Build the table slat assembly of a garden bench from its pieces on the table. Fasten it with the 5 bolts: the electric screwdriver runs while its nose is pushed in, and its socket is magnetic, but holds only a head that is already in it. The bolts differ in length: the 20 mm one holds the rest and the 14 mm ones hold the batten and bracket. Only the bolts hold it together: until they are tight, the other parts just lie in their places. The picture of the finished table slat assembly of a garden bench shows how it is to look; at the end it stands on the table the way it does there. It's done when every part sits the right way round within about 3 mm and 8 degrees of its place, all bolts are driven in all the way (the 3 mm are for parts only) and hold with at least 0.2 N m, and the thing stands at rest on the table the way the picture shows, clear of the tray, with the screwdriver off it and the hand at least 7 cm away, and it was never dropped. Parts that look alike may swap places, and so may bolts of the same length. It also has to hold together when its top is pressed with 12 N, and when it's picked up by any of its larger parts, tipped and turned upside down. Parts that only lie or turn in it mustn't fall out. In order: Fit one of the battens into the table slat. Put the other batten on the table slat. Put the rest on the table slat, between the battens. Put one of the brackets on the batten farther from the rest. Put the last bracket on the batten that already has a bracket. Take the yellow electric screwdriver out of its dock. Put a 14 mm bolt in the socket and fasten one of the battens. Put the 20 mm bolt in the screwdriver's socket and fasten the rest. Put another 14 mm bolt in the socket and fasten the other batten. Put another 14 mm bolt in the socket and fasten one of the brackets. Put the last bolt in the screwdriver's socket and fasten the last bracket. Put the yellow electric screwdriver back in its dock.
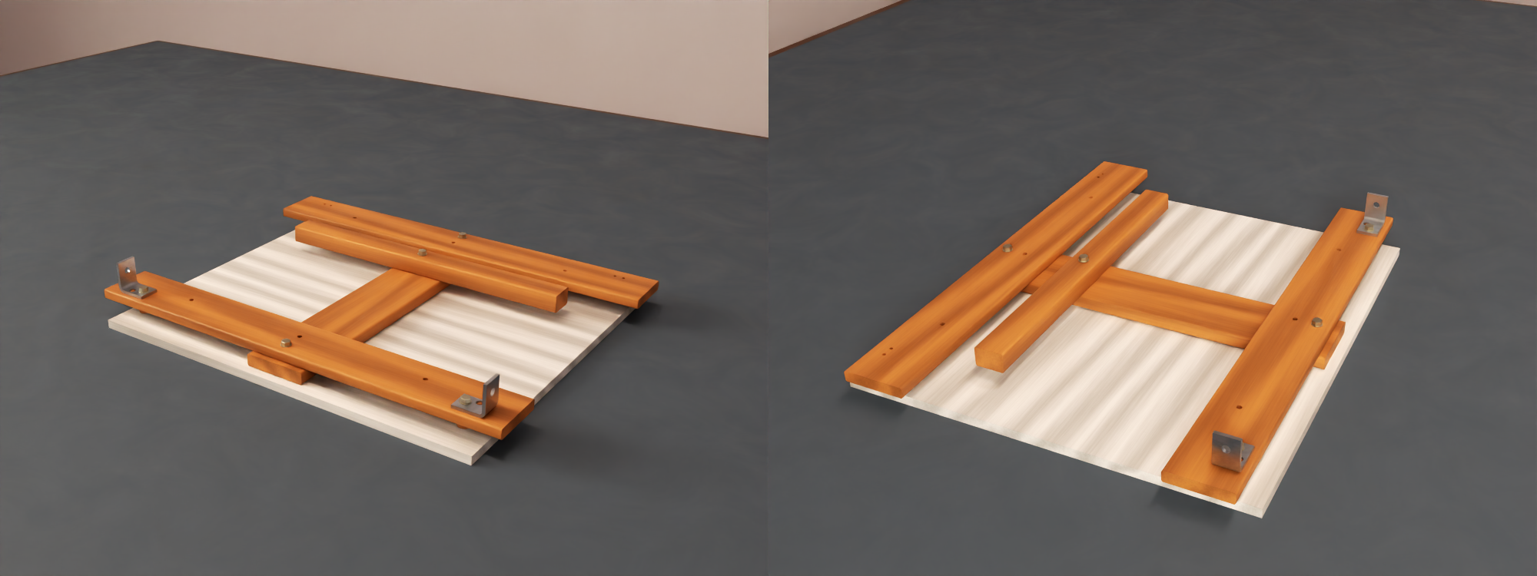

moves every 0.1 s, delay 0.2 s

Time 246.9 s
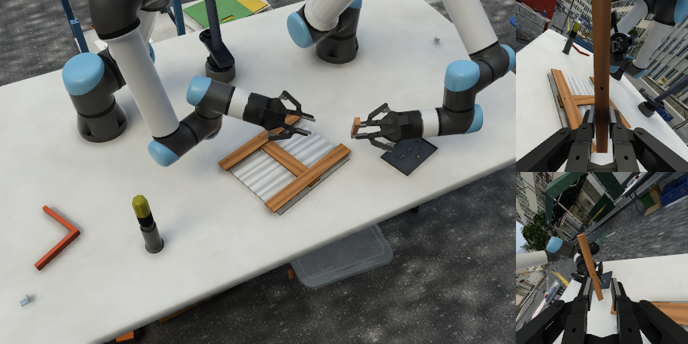C551 R522721459593524474465574443027 L559740471404527502486446583017

R449495485517516505500 L475513500502496467500
R451498485517517504500 L476513500501496467500
R451498485516517504500 L476513500501496468500
R449497485516517503500 L475514500501496468500
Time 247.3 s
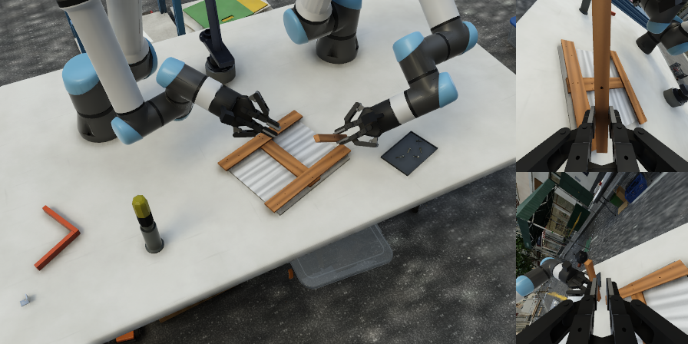C551 R500719453585537462451583472012 L548746471426567500459455580017

R448497484516518503500 L476515500501496468500
R449499482517519503500 L476515500501496468500
R451501481517519503500 L477517500501496469500
R451501481516520502500 L481519500501497473500
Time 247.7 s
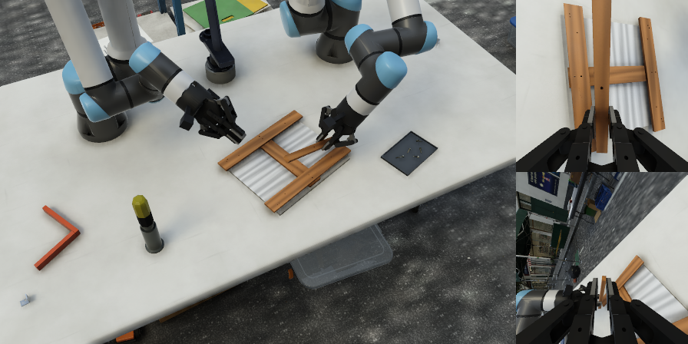C551 R478718446573549452446584505012 L538752471464593499439477576017

R452501481515520502500 L487520501501498480500
R452502480516520502500 L492517501501499488500
R452502478516521501500 L497513500
R453503477515521501500 L500508500
